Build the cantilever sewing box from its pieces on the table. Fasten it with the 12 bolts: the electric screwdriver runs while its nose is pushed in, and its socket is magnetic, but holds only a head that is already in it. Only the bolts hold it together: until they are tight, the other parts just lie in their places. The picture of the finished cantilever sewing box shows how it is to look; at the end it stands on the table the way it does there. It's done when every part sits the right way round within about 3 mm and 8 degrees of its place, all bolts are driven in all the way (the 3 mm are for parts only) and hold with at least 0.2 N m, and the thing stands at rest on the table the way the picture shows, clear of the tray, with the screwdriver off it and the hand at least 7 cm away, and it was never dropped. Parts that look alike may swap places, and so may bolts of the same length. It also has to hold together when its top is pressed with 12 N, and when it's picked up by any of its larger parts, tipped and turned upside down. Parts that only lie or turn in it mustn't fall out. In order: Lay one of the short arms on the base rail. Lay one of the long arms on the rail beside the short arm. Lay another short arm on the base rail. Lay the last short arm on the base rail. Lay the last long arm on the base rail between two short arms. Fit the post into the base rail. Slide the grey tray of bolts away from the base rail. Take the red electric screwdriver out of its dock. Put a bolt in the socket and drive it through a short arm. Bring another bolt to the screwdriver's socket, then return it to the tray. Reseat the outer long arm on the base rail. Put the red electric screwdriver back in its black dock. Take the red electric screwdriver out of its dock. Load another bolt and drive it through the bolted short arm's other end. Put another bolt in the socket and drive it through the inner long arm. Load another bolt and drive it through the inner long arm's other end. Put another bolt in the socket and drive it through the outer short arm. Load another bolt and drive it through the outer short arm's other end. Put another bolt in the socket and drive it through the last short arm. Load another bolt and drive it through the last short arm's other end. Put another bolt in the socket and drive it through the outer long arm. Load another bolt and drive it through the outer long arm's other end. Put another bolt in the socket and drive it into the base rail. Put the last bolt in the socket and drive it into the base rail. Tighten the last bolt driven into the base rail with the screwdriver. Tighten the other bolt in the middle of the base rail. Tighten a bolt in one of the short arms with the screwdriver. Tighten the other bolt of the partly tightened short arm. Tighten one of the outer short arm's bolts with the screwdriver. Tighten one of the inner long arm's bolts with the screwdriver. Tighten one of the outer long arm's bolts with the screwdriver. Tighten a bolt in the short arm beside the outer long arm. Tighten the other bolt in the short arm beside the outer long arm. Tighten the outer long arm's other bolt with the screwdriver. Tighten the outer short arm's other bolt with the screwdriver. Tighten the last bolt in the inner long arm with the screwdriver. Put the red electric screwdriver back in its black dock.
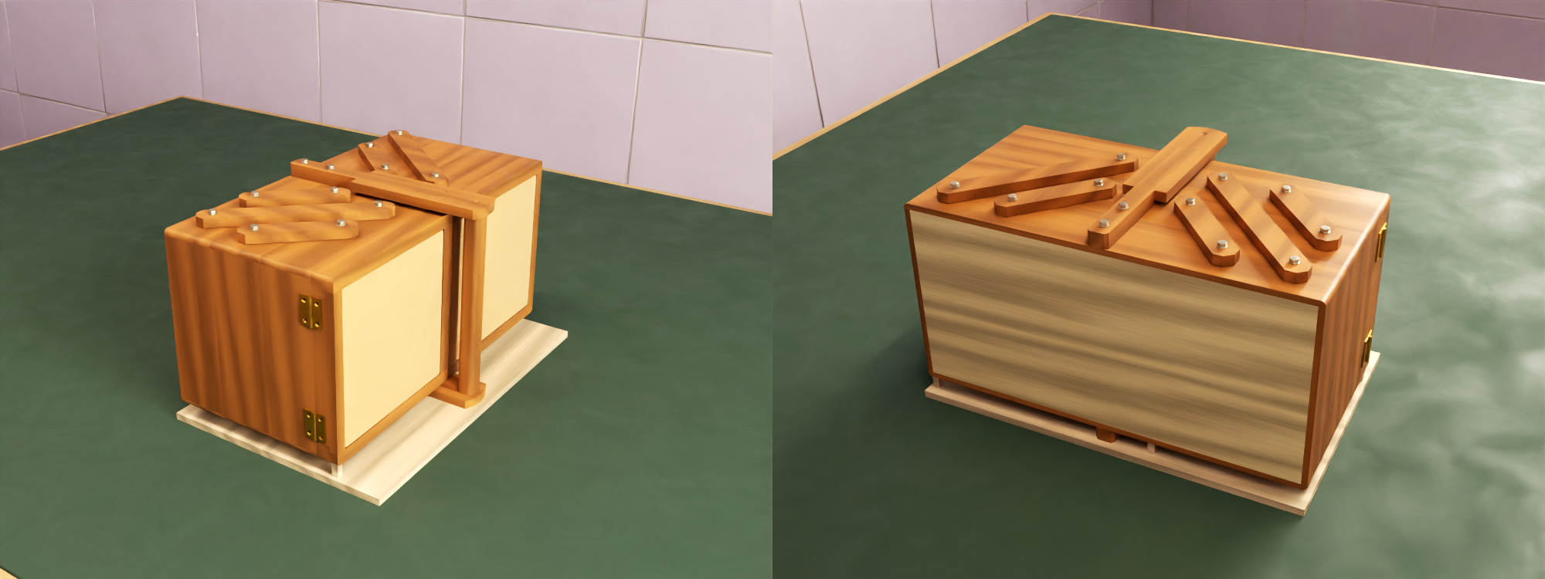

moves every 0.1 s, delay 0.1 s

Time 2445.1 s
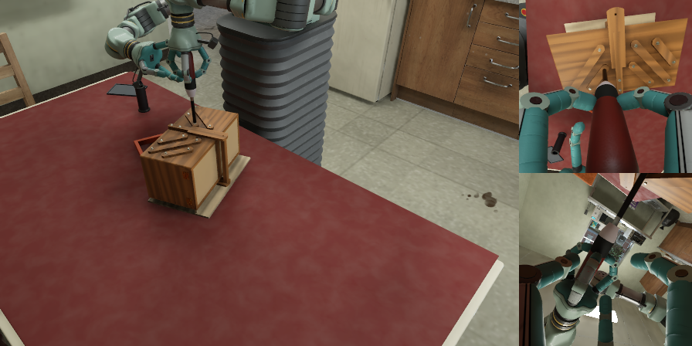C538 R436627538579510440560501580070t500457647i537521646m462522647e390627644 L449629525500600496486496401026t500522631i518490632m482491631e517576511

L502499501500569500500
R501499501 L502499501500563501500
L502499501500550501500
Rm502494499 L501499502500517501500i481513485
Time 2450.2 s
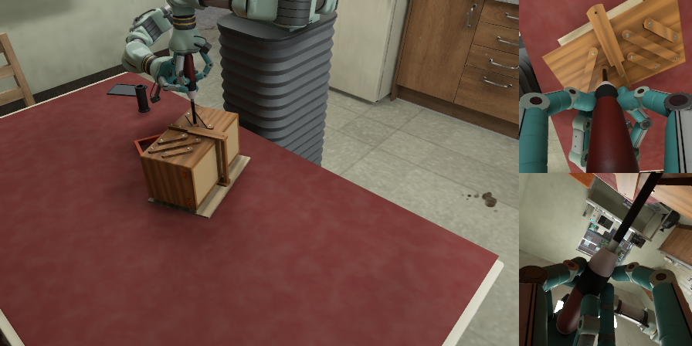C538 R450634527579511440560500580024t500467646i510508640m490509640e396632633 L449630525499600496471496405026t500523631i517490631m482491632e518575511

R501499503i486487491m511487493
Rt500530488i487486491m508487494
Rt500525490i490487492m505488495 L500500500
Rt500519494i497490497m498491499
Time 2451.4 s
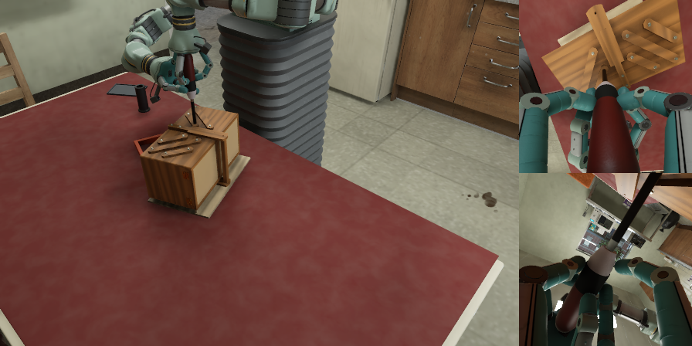C538 R450635528579511440560500580037t500464647i521510645m482511644e396632633 L449630525499600496470496405026t500523632i518490631m482491632e518575511

Rt500518495i484493493m511492494 Li482512486
R501499501500500500500t500527490i474486484m522485486 L501498501i481512486
Rt500530487i475486482m523485483
Rt500531486i481486486m520486486
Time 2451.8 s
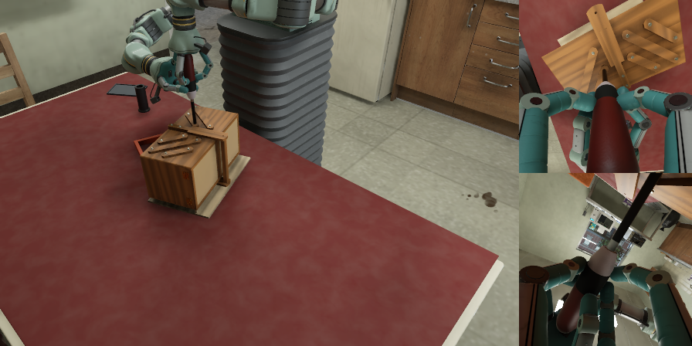C538 R450635527579510440560500580023t500466646i510508641m491509641e397632633 L449630525499600496471496404026t500522631i517490631m481491632e518575511

Rt500531486i484486488m513486490 Lm519509486
Rt500531487i484485488m511485491
Ri484484487
Rt500530487m511484490
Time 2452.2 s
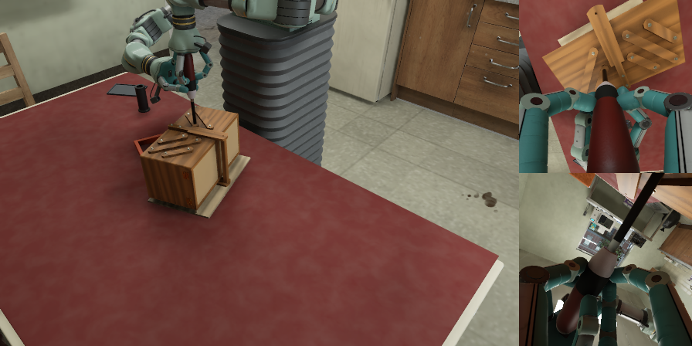C538 R450635527579510440560501580021t500467646i509508642m493509640e397632633 L449630525499600496471496404026t500523632i517490631m481491632e518575511

Rm510483490 L500500500i482513486
Ri485483488m509483491
Rt500529487i486484488
R501499503t500529488i487484489m508484492 L500503501
R502498503t500530487i486483488m509483491 L500505501
R502498503501499500500t500531486i485483487m509483490 L500506501
hold
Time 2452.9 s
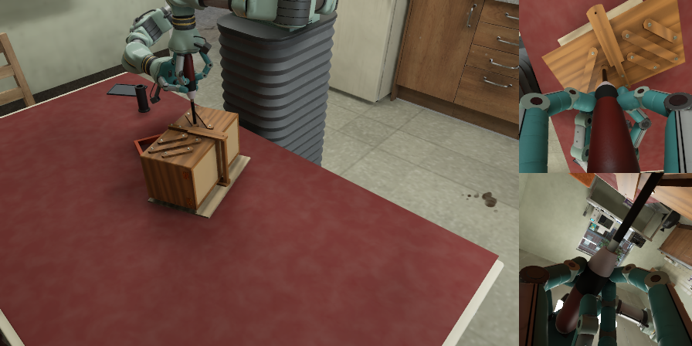C538 R450635527579510440560501580021t500467646i509508642m494509641e396632633 L449630525499600496471496404026t500523631i517490631m481491632e518575511

Ri485483486m508483490 Li482513486
R502498503m508482491
Ri486482487 L501505500
Rm507482492
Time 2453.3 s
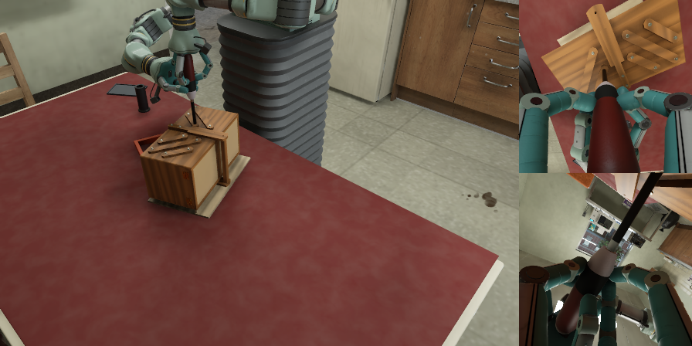C538 R450635527579511440560500580021t500467646i510507642m494508641e396632633 L449631525499600495471495404026t500523631i517490631m481491632e517575511

Li483513486m519508486
R502498502m506482491
hold
Rt500532485i487482487
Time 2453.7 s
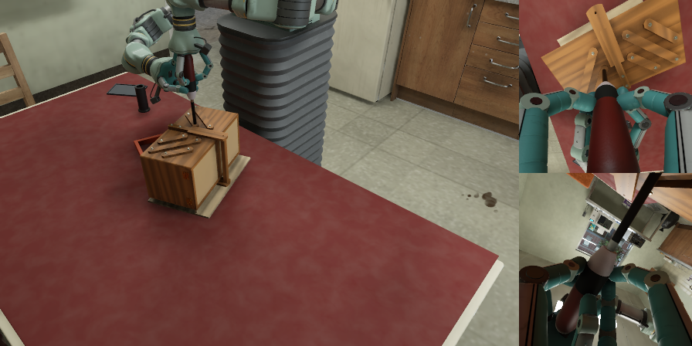C538 R450635527579511440560500580021t500466646i510507642m494508641e396632633 L449631525499600495471495404026t500522631i517490631m481491631e518575511

Rm505482492 L500505501
hold
Rm504482492
Ri488482488
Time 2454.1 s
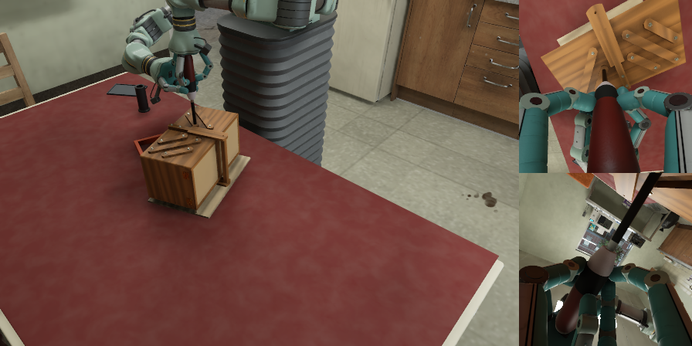C538 R450635527579511440560500580021t500466646i510507642m494508641e397632633 L449631525499600495471495404026t500523631i517489631m481491631e518576511

Rt500533485m503482494 Lm520508486
Rm502482494
hold
Ri489482489
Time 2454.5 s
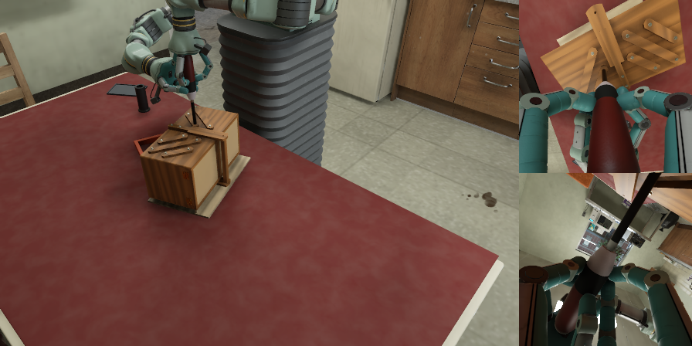C538 R450635527580511440560500580021t500466646i510506642m493507641e397632633 L449631525499600495471495404026t500522631i517490631m482491631e517576511

Rm502482494 Li483514487
Rm501482494
hold
Ri490482489m500481494
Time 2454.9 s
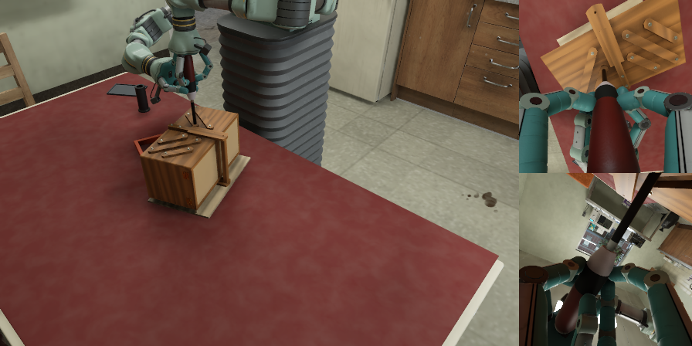C538 R450635528579511440560500580021t500466646i510506642m493507641e397632633 L449631525499600495471495404026t500523631i517490631m482491631e517576511

L501504501
Rt500528489i490487492m501486496 L501503501
R502497502t500511497i497494497m501496499 L501501501
Rt500499500i501500500m499500500 L501499500m519508486
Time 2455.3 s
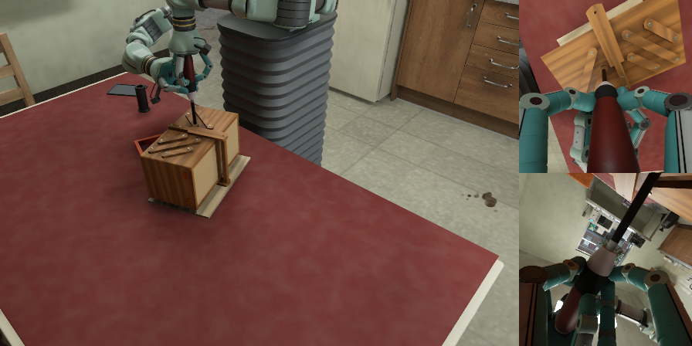C538 R450635528579511440560500580022t500466646i510507642m493508641e397632633 L449631525499600495471495404026t500523631i518490631m482491631e518576511

Rt500498500i502501500m498501500 L500498500
R502497502t500501500i501500500m499500500 L500498500
Rt500501500i501500500m498500500
Rt500496499i507504501m493503501
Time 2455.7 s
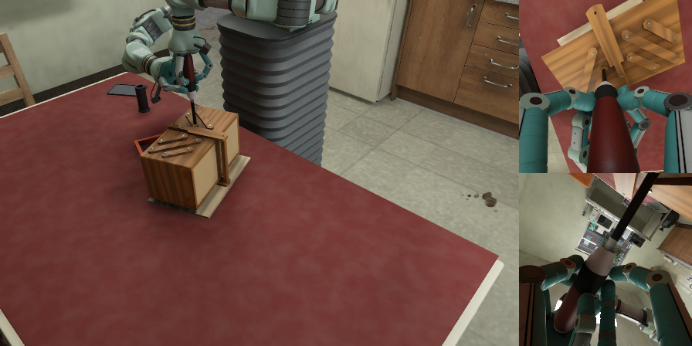C538 R450635528580510440560500580026t500462647i511507642m492508641e396632633 L449631525499600496471496404026t500522631i518490631m482491631e518575511

Rt500486499i522512503m476512504
Rt500485499i523513504m475512505
Rt500492500i518510503m479509504
Rt500502501m488505502
